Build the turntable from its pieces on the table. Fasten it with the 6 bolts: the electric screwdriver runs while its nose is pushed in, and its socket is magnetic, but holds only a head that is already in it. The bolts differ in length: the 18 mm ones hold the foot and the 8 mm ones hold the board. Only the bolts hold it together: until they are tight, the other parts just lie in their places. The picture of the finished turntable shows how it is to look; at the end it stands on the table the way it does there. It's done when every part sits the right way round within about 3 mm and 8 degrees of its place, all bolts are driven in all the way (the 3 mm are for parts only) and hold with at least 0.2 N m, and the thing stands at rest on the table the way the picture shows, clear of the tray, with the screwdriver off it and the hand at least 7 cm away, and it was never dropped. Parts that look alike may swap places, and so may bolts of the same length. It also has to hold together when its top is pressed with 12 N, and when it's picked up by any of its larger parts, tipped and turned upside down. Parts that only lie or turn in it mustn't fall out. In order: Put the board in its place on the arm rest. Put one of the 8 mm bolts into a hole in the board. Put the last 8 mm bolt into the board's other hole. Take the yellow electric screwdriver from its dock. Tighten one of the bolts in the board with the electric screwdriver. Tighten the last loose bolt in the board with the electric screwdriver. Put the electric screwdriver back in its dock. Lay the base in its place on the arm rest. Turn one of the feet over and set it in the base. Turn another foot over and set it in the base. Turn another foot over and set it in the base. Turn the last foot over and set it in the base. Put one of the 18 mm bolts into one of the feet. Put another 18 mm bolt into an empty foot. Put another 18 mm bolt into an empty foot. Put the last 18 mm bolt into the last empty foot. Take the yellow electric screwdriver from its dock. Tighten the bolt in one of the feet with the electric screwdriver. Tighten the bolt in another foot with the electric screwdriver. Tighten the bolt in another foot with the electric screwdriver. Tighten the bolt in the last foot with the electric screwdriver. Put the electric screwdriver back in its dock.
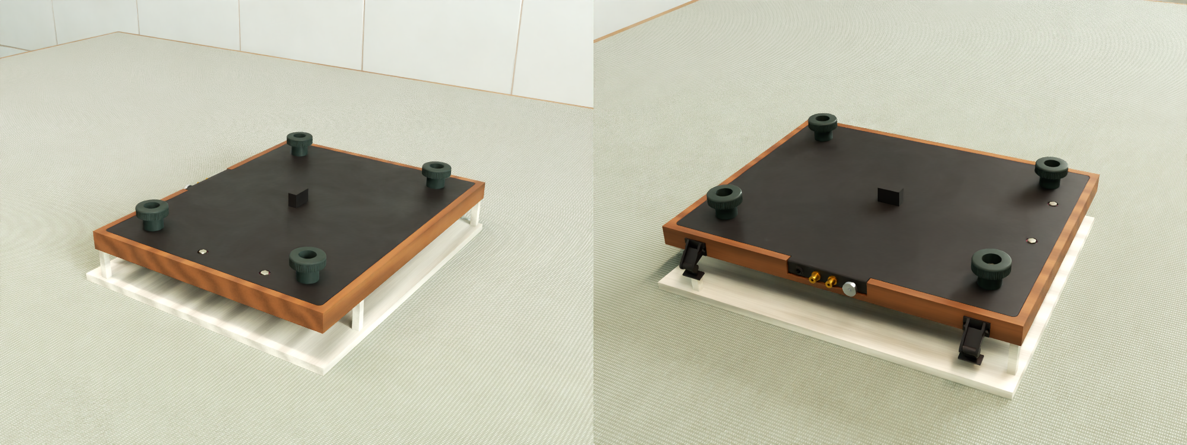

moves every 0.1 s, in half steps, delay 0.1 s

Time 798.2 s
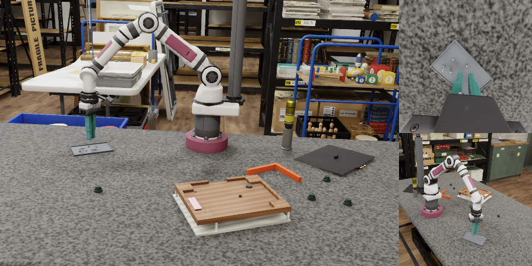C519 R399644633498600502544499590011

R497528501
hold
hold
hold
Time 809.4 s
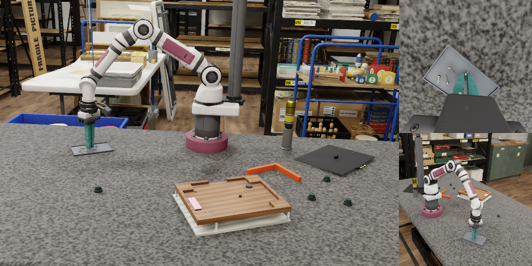C519 R398652634498600501551500586006

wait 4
R500498500
R501482498
R505464491499500497500
R523456474497500492500
R541460454492500486500
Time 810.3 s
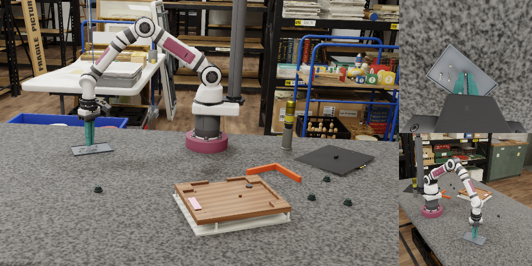C519 R399648633498600501551500586006

R554470437490500481500
R560478427491500479500
R560482422488500481500
R560484422486500480500
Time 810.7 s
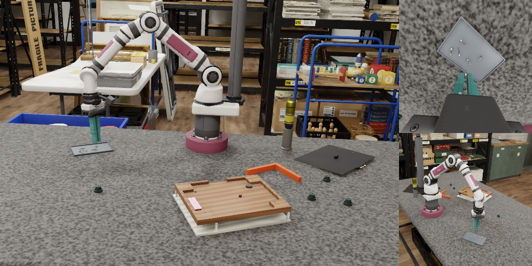C519 R409642620509599496551499586006

R560482420487500478500
R560482420489498479500
R562482421488498481500
R562484421486500480500
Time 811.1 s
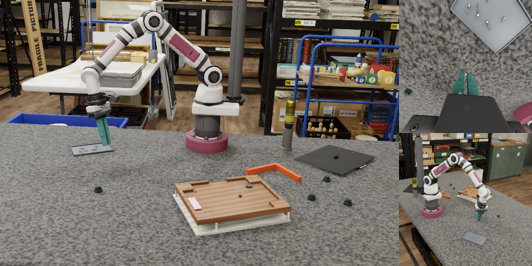C519 R423638603524597489550498587006

R560486420487500478500
R558488419487500478500
R558488421486500480500
R560488422486500480500
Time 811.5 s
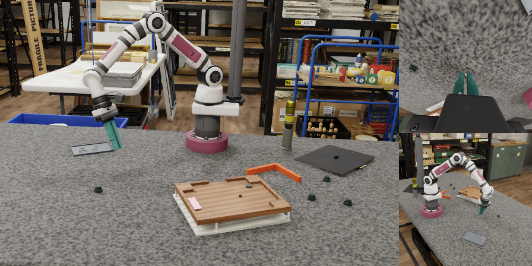C519 R436636586537591481549498587006

R561490423487500478500
R563490423489500479500
R564490422488500481500
R560490420486500480500
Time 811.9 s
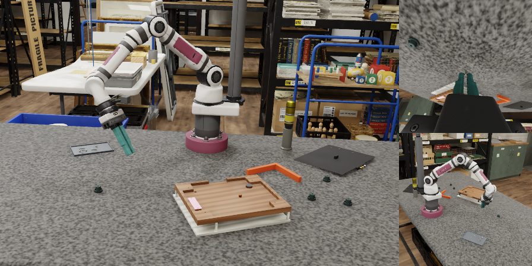C519 R450634569550583475548497587006

R557492423486502480500
R552494430487502482500
R547498439489500483500
R545498444490500486500
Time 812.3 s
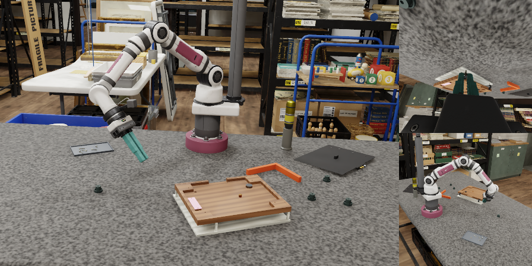C519 R463632553561573469548498588006

R549496439489502485500
R555494429488502481500
R559496424488500481500
R560500422488500481500
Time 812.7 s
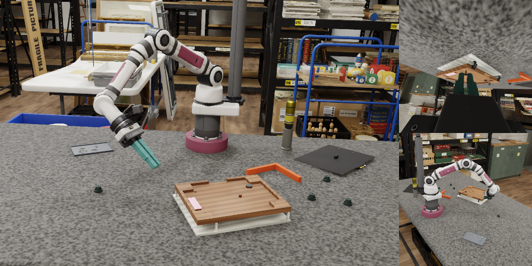C519 R474631540569562464547498588006

R560500422486502480500
R558500421486502480500
R558502421488502481500
R558502419488502481500
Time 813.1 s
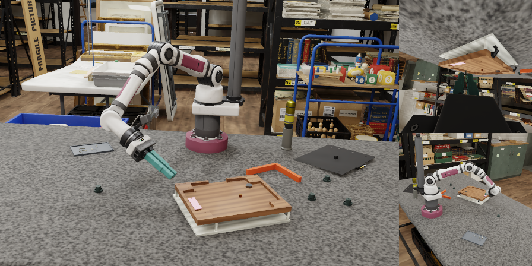C519 R488631523578549461546498589006

R560504420486504480500
R559508424488504481500
R545518442490504486500
R529526464493502491500
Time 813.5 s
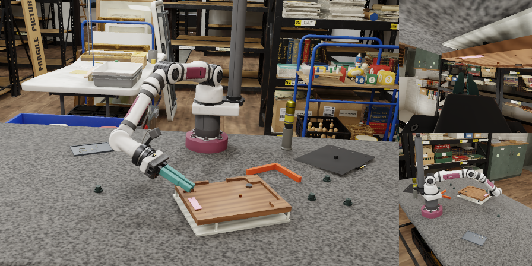C519 R502632506584534457546498589006

R513530482496502494500
R502530494
R500520500
R500508500
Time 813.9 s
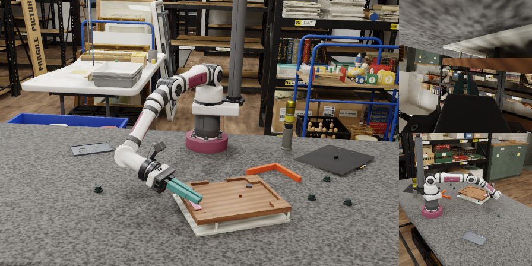C519 R506638501585529456546499589006

hold
hold
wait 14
R498500499498500499500
R497502501497500497500
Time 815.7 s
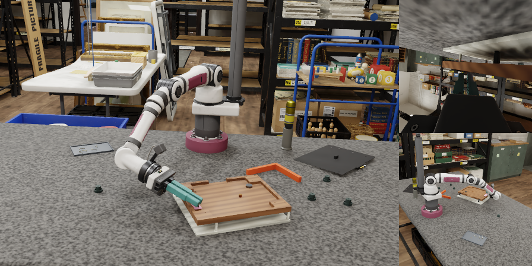C519 R506639501585529455547499588006

R497502501
hold
hold
hold
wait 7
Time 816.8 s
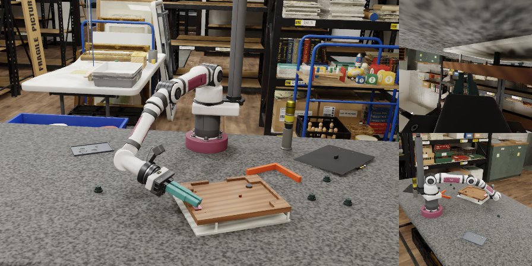C519 R506639501585527455547499588006

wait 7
R502500501499500502500
R502500501499500504500
hold
hold
hold
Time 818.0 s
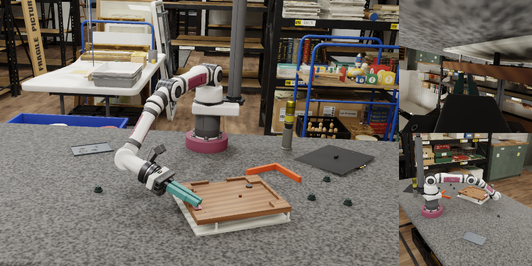C519 R506639501585528455547501588006

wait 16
R500502500
hold
R500504500
hold
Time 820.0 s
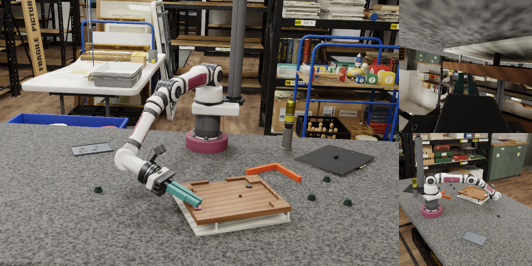C519 R506639501585528455547501588006

R500502500
R500502500
R500504500
hold
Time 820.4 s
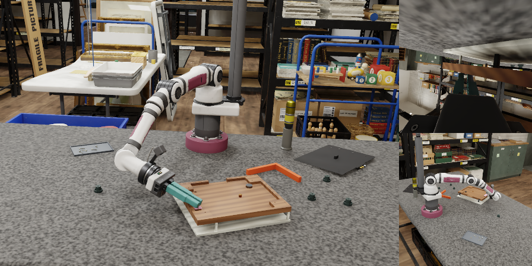C519 R506640501585528455547501588006

R500502500
R500502500
R500504500
hold
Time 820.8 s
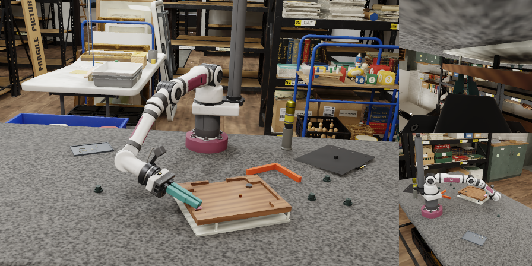C519 R506641501585528455547501588006

R500504500
hold
hold
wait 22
R500504500500500500514
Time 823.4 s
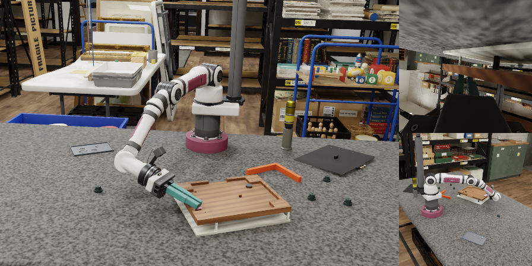C519 R506641501585527455547501588006

R500504500500500500505
hold
hold
hold
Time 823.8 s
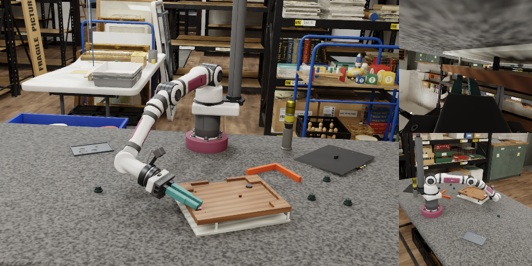C519 R506641501585527455547501588011

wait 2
R500494500
R497484501
R487474506
R474468512
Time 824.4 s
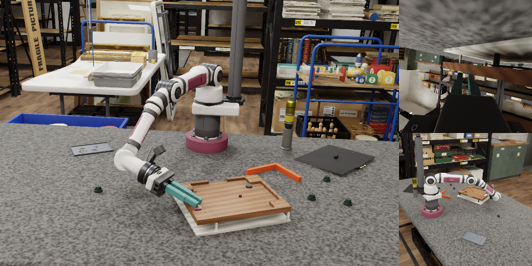C519 R505639501585527455547501588011

R471468515
R473474515
R483484511
R494492504
